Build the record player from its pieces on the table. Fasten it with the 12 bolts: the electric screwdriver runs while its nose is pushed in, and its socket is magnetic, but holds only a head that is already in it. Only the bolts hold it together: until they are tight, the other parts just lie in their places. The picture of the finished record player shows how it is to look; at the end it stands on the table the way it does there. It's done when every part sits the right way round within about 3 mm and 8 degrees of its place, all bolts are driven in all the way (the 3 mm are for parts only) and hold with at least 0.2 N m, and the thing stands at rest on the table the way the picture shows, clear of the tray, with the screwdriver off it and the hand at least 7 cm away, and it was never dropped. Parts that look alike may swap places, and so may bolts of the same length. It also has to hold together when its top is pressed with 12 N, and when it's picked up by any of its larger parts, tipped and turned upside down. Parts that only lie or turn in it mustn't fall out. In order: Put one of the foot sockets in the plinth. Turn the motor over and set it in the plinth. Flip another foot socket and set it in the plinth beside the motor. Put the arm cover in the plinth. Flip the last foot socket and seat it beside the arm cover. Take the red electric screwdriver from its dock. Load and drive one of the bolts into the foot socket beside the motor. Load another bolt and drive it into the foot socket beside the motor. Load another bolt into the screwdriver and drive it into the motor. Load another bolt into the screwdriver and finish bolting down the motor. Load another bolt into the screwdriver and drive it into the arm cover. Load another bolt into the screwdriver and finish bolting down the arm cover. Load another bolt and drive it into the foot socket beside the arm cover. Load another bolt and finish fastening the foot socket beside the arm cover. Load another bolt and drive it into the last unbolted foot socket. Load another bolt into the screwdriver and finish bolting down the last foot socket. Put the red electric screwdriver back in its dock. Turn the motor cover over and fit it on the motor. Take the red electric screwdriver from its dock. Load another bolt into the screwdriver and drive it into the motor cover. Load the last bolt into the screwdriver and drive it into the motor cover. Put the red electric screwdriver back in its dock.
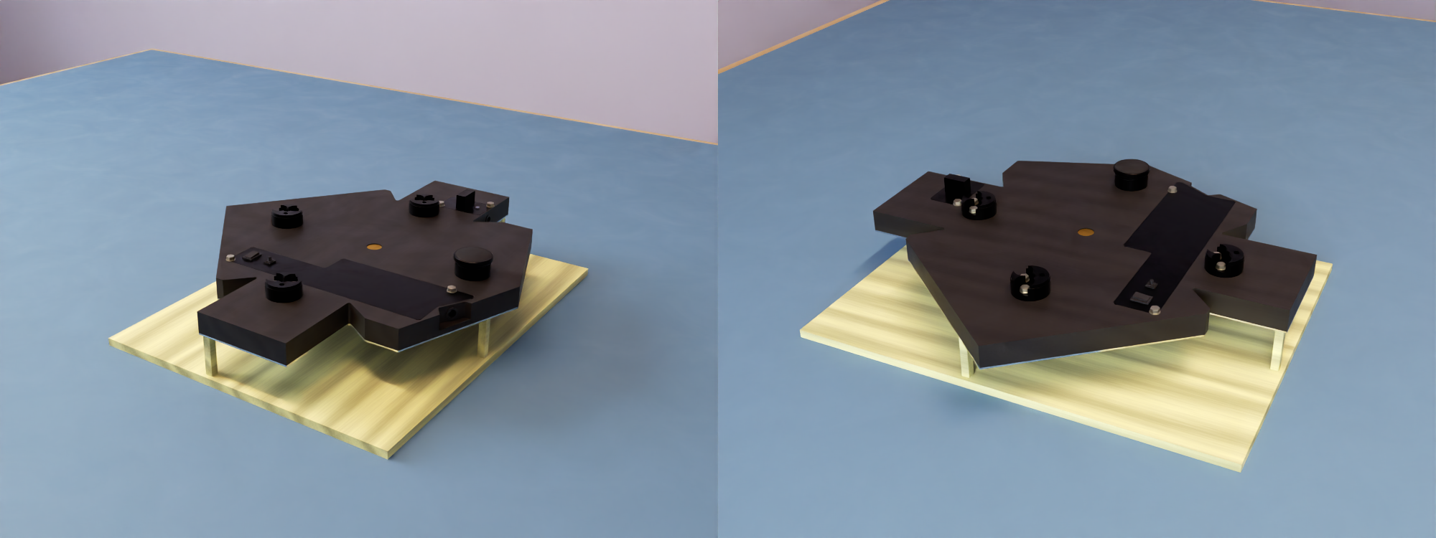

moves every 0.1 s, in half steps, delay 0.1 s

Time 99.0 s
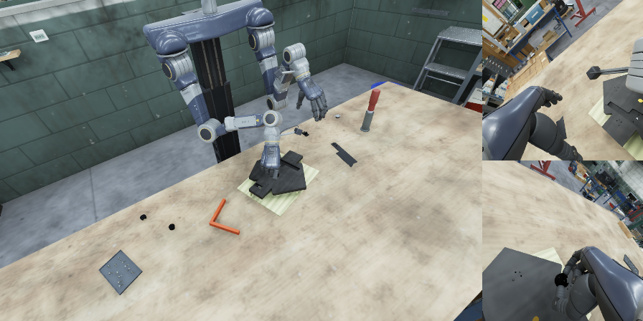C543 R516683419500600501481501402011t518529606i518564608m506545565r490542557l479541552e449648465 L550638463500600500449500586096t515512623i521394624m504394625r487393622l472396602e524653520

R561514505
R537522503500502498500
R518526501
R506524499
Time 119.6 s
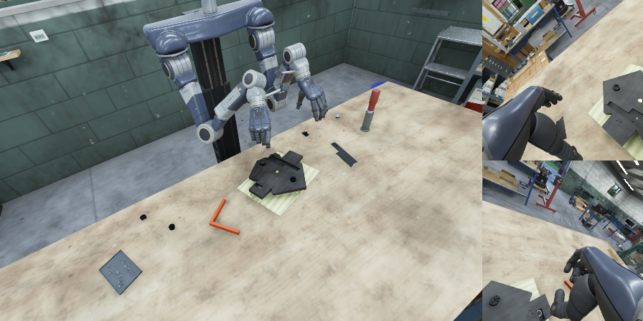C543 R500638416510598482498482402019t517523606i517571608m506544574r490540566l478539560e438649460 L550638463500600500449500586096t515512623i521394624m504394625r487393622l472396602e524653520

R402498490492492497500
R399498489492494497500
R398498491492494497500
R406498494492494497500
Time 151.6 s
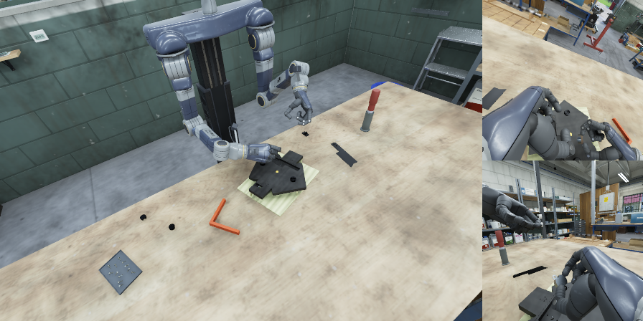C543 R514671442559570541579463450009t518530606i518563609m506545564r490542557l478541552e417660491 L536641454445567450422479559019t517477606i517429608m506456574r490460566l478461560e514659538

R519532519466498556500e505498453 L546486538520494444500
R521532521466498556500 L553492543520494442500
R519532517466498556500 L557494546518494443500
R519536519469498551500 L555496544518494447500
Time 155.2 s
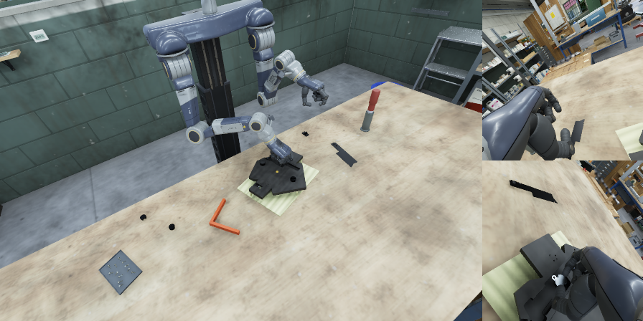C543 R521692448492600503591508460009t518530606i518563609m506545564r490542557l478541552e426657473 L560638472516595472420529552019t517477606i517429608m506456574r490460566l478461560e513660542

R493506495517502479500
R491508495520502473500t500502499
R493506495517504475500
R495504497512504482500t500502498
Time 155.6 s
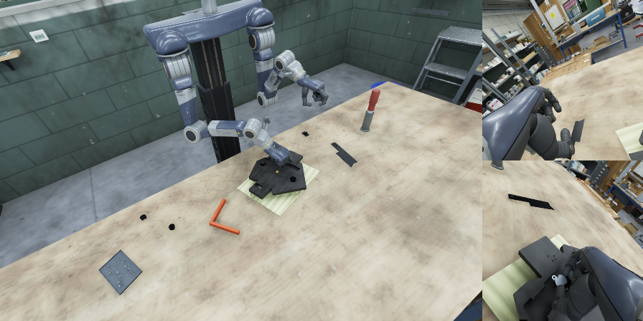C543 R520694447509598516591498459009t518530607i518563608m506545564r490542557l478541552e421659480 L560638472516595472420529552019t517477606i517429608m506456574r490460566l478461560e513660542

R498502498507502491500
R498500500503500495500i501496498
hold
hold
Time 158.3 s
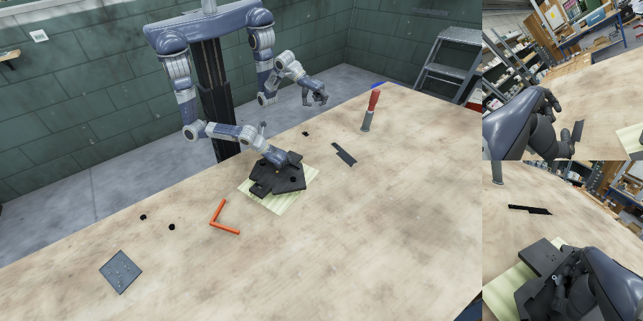C543 R520695447514597521591496459009t518530606i518563608m506545564r490542557l478541552e420659481 L560638472516595472420529552019t517477606i517429608m506456574r490460566l478461560e513660542

hold
hold
hold
hold
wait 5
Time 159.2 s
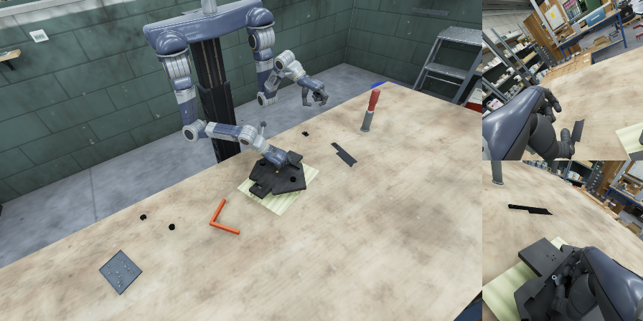C543 R520695447514597521591496459009t518530606i518563608m506545564r490542557l478541552e420659481 L560638472516595472420529552019t517477606i517429608m506456574r490460566l478461560e513660542

hold
hold
R500498500
R500498500500500502500
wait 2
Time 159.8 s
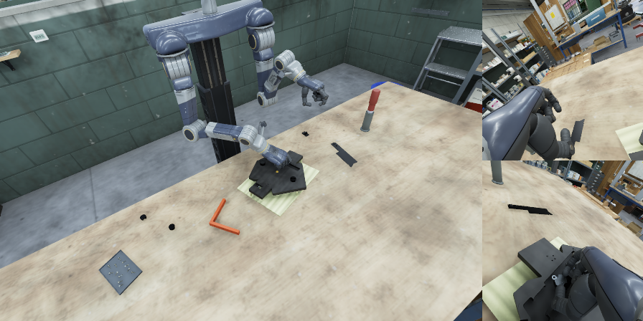C543 R520695447513597521591497459009t518530606i518563608m506545564r490542557l478541552e421659480 L560638472516595472420529552019t517477606i517429608m506456574r490460566l478461560e513660542

hold
hold
hold
Rt499502498
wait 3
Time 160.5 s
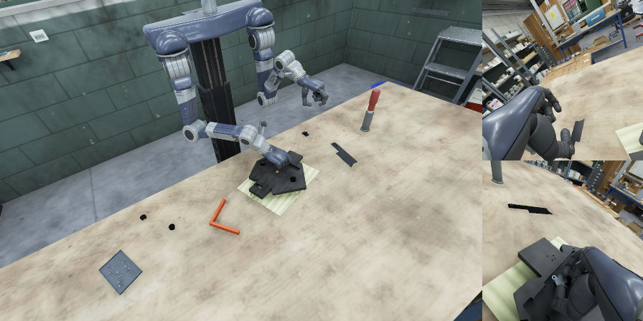C543 R520695447513597521591497459009t518530606i518563608m506545564r490542557l478541552e421659480 L560638472516595472420529552019t517477606i517429608m506456574r490460566l478461560e513660542

hold
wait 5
R500500500
R500502500
R500504500
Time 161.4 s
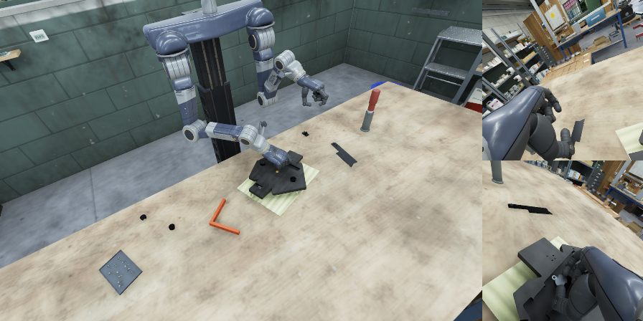C543 R520695447513597521591497459009t518530606i518563608m506545564r490542557l478541552e421659480 L560638472516595472420529552019t517477606i517429608m506456574r490460566l478461560e513660542

hold
R498504502
hold
Rt500501499
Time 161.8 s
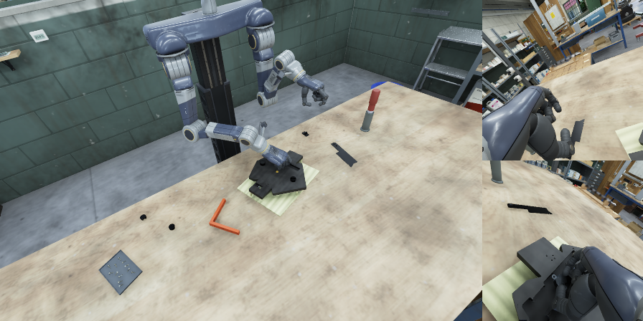C543 R520695447513597521591497459009t518530606i518564608m506545564r490542557l478541552e421659480 L560638472516595472420529552019t517477606i517429608m506456574r490460566l478461560e513660542

hold
hold
hold
hold
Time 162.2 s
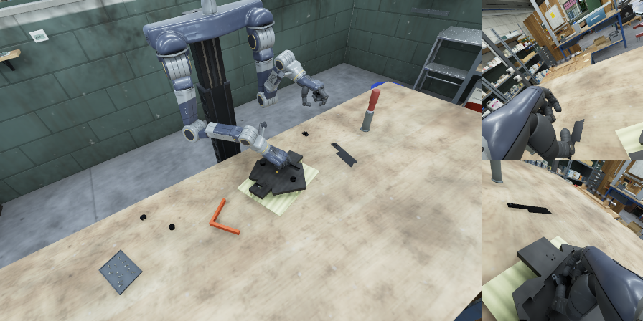C543 R520696447513597521591497459009t518530606i518563608m506545564r490542557l478541552e421659480 L560638472516595472420529552019t517477606i517429608m506456574r490460566l478461560e513660542

hold
hold
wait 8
R498502502500502500500
R498502502500504500500
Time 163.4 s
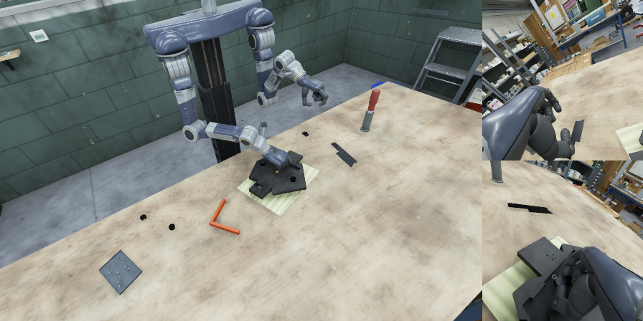C543 R520696447513597521591497458009t518530606i518563608m506545564r490542557l478541552e421659480 L560638472516595472420529552019t517477606i517429608m506456574r490460566l478461560e513660542

hold
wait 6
Rt500501500
hold
hold
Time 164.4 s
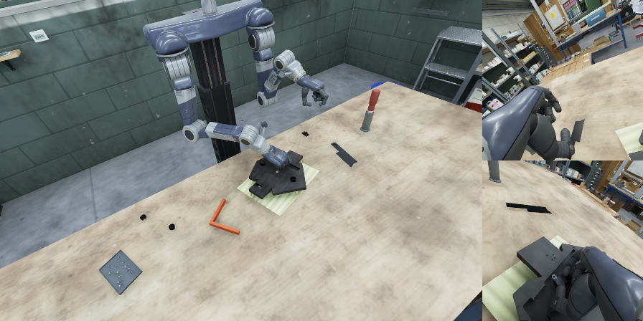C543 R520696447513597521590497457009t518530606i518563608m506545564r490542557l478541552e421659480 L560638472516595472420529552019t517477606i517429608m506456574r490460566l478461560e513660542

hold
hold
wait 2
R496502503
hold
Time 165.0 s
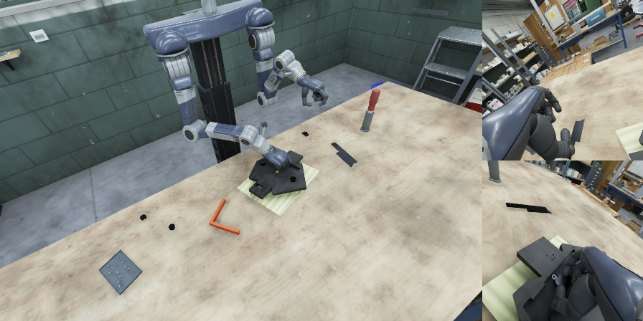C543 R520696447513597521590497457009t518530606i518563608m506545564r490542557l478541552e420659480 L560638472516595472420529552019t517477606i517429608m506456574r490460566l478461560e513660542

hold
hold
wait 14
R498504502500496498500
hold
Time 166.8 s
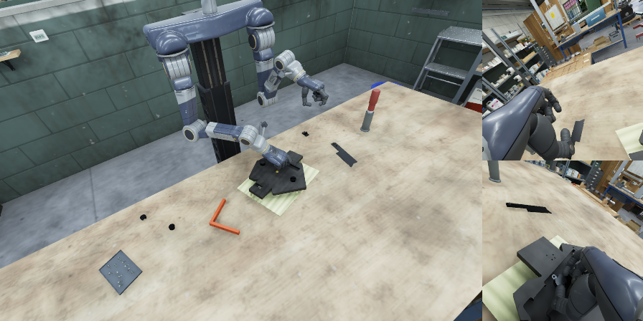C543 R520696447513597521590497457009t518530606i518563608m506545564r490542557l478541552e420659480 L560638472516595472420529552019t517477606i517429608m506456574r490460566l478461560e513660542

hold
hold
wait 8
Rt499501499
hold
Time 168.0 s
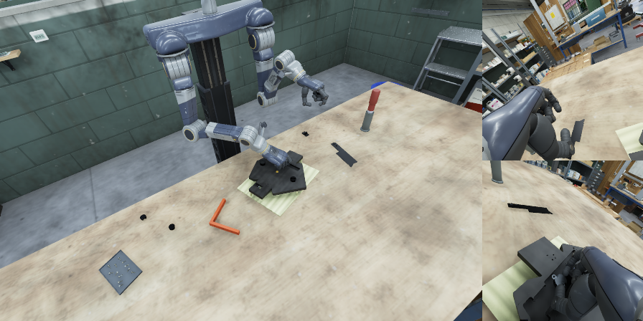C543 R520696447513597521591497459009t519530606i518563608m506545564r490542557l478541552e420659480 L560638472516595472420529552019t517477606i517429608m506456574r490460566l478461560e513660542

Ri500496498
Ri500499500
Rt500499500i500501500
Rt500497501i500502500
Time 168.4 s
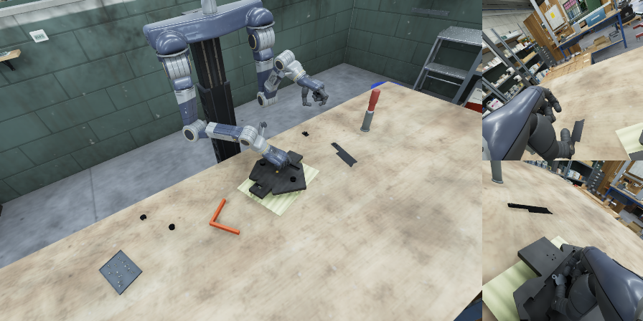C543 R520696447513597521591497459009t518530606i518564608m506545564r490542557l478541552e420659480 L560638472516595472420529552019t517477606i517429608m506456574r490460566l478461560e513660542

Ri500503500
Rt500497501
hold
Ri500502500m500500501r500500501
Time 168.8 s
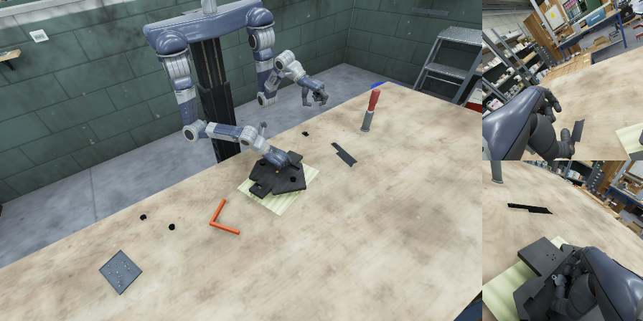C543 R520696447513597521591497459013t519528605i518567608m506545565r490542558l479541552e420659480 L560638472516595472420529552019t517477606i517429608m506456574r490460566l478461560e513660542

Rt500497501
Rt499497501
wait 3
Rt498497502
Ri499500500m500499509r500498508l500498508
Rt499501500i500497499m500499508r500498507l500498507
R496504503t499502500i500496499m500500503r500499503l500499503
R496496501m500500497r500500497l501500498
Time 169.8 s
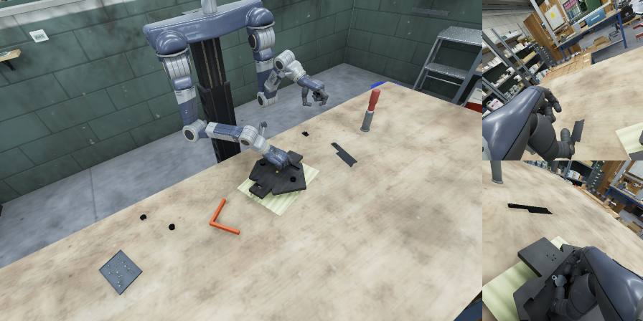C543 R520696447513597521591497459012t519528606i518566607m506543573r490540564l479539558e420659480 L560638472516595472420529552019t517477606i517429608m506456574r490460566l478461560e513660542

R498502500t499499501i500501500m500500502r500500502l500500501
Rt499498501r500500502l500500502
Rr500500502
Rt499498501r500500501l500500501
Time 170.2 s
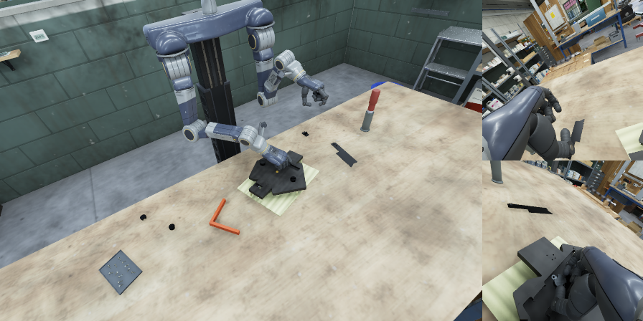C543 R520696447513597521591497459011t518529606i518565607m506543574r490540565l479539559e420659480 L560638472516595472420529552019t517477606i517429608m506456574r490460566l478461560e513660542

R498504502i499501501r500500501
Ri499501501
Rt499497501
Rt499497502i499502501
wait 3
Rt499497502
hold
hold
Ri500500499
hold
hold
Rt499496502
Ri500499500
Rt499496501
hold
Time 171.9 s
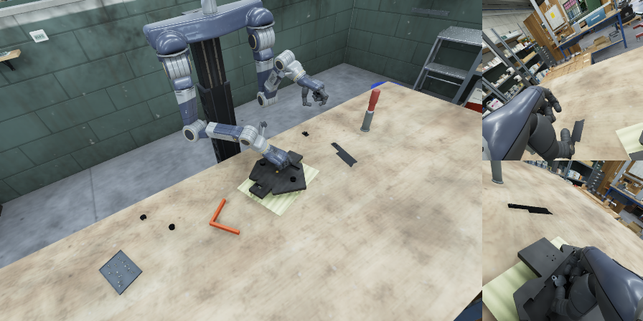C543 R520695447513597521591497459013t517527606i517567608m506544574r490540566l479539559e421659480 L560638472516595472420529552019t517477606i517429608m506456574r490460566l478461560e513660542

hold
R494498503t499497501
hold
hold
R500508502
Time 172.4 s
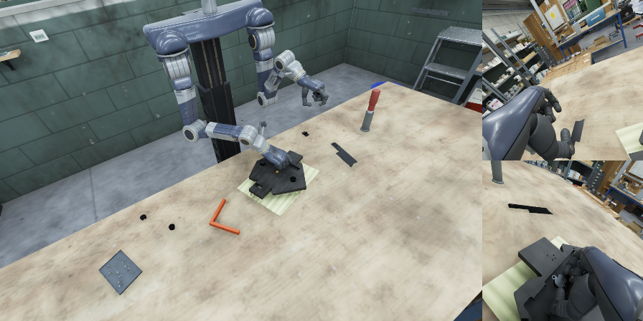C543 R520695447513597521591497459015t517525607i517567608m506544574r490540566l479539559e420659480 L560638472516595472420529552019t517477606i517429608m506456574r490460566l478461560e513660542

Rt499499500
R498506502t499500500 L500500500
R498498500t499501500
hold
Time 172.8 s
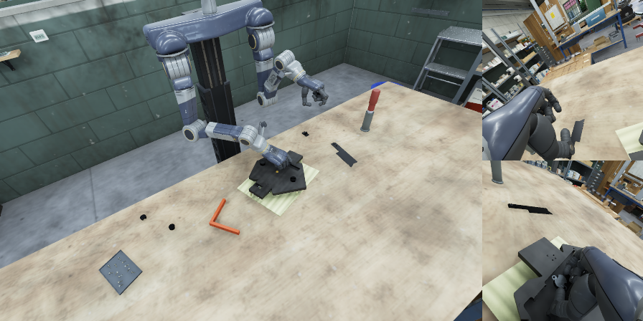C543 R520695447513597521591497459015t517525606i517567608m506544574r490540566l479539559e420659480 L560638472516595472420529552019t517477606i517429608m506456574r490460566l478461560e513660542

Rt499502500
R498506502t500502500
hold
hold
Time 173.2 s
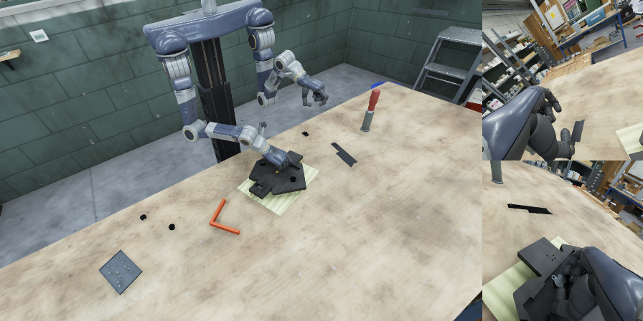C543 R520695447513597521591496459013t517527606i517567607m506544574r490540566l479539559e420659480 L560638472516595472420529552019t517477606i517429608m506456574r490460566l478461560e513660542

hold
Rt501500501
hold
hold
hold
Rt500500501i500500501
hold
hold
R499506504
hold
hold
Ri499501500
hold
hold
hold
hold
hold
hold
hold
hold
Ri499501501
Rt500499501
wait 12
Rt500498501
hold
hold
hold
hold
Rt500499501
hold
hold
hold
hold
hold
hold
hold
hold
Ri500502501
hold
hold
hold
Ri499501501
hold
hold
hold
hold
hold
Rt500499500
hold
hold
hold
hold
hold
